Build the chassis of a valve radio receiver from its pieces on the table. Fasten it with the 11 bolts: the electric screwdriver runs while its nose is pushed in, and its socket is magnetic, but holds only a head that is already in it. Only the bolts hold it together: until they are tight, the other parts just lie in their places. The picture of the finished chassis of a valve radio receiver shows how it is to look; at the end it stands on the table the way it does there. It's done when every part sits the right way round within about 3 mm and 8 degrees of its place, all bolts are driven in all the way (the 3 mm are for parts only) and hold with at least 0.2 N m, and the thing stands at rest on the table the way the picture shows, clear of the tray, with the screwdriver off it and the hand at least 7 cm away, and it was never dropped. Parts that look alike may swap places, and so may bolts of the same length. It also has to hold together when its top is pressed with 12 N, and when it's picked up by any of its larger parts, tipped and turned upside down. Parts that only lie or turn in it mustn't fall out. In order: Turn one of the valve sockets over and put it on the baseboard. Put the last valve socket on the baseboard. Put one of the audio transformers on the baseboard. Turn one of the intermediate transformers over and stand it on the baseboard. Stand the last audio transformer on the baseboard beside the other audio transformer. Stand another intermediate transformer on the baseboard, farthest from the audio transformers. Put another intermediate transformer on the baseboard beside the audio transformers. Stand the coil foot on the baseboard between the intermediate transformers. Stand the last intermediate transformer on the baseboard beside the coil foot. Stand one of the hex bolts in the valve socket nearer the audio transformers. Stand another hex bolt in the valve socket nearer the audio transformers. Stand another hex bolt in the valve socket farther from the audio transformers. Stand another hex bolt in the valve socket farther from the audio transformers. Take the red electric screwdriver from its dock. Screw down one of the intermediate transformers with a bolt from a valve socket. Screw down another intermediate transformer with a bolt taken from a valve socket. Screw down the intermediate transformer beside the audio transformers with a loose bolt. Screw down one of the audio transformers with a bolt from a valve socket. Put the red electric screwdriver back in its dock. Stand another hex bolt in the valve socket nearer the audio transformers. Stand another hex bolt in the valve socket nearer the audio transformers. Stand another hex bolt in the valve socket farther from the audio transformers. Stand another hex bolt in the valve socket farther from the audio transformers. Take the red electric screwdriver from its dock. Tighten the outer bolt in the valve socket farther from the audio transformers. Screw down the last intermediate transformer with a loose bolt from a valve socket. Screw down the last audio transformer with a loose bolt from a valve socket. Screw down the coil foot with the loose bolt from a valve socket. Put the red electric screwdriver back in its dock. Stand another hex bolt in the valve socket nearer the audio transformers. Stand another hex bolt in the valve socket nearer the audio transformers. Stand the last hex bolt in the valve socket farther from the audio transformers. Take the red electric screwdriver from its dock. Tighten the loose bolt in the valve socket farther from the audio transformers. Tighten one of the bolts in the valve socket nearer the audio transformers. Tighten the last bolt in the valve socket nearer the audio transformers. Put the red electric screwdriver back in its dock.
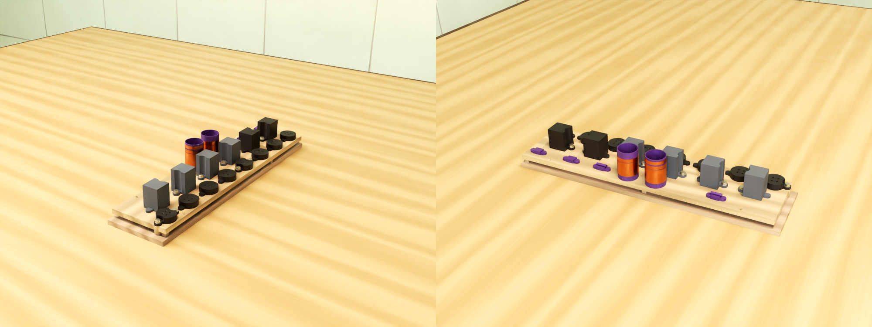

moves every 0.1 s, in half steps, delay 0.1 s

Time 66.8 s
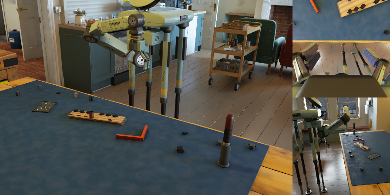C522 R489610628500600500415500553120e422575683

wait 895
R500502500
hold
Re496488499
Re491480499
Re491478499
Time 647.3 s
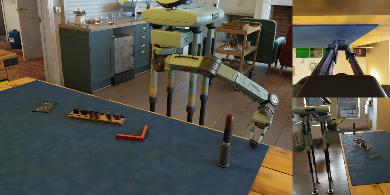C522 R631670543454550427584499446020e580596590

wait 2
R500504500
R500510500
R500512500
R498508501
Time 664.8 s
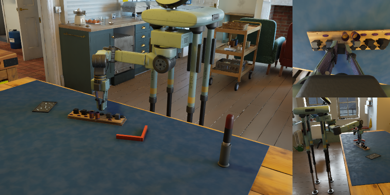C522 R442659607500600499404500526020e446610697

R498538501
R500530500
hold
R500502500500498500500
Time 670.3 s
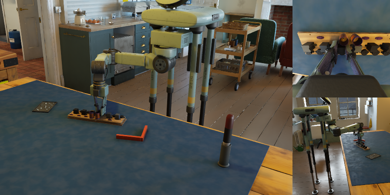C522 R442667607500600499403500524020e446614698

R501508498
R499506498
hold
R500502500
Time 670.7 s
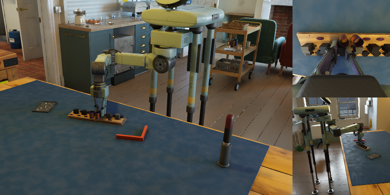C522 R442668607500600499403500524020e446615697

hold
hold
R499500498
R499502498
hold
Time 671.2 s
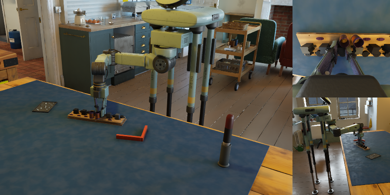C522 R442668607500600499403500524020e446615697

R500504500
hold
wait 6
R500500500
R499498498500500500514
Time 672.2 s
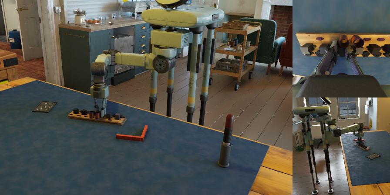C522 R442669607500600500403500524020e446615697

R499498498500500500506
hold
hold
hold
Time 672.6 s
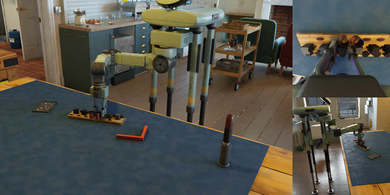C522 R442669607500600500403500524026e446615697

R500490500
R500476500
R500470500
R500474500
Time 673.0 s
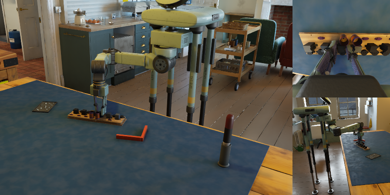C522 R442664607500600499403500524026e446613697

R500484500
R500494500
hold
hold
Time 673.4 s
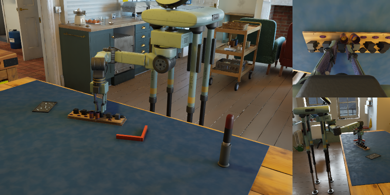C522 R442662607500600500403500524026e446611697

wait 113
R500498500
R501488502
R501480502
R502478499
R502480499
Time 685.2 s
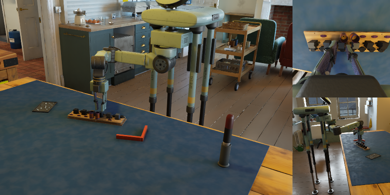C522 R442660607500600499403500524026e446610697

R500488500
hold
R500500500
hold
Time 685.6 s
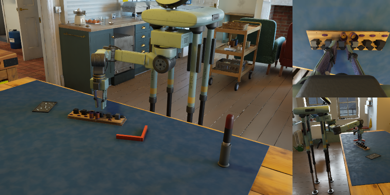C522 R442657607500600500403500524026e446609697

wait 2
B500498500
B499494500
B497488500
B496480500
B495474500
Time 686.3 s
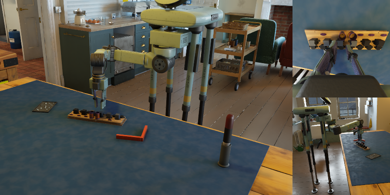C522 R440657608500600500403500524026e444609698

B495469500
B494465500
B493462501
B492460501
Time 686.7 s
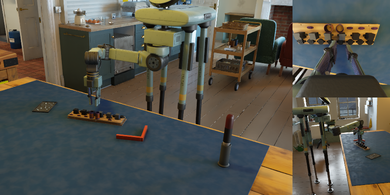C522 R431657617500600500403500524026e434609707

B492460500
B493461500
B493463500
B493464500
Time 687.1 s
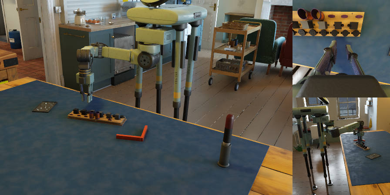C522 R418657630500600499403500524026e421609719

B494468500
B495473500
B496480500
B497485500
